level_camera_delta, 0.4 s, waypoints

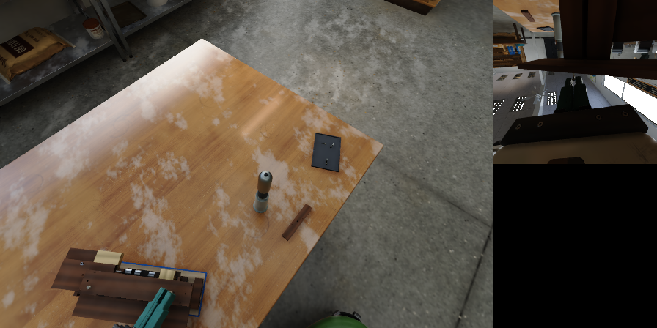R -161 524 -21, 45 10 89, -89 15 43, 6. Base. Head -24 62. Camera 717, 0 88 47, 100 0 0

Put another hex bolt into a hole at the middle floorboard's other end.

R500503500500500500494 B500500500
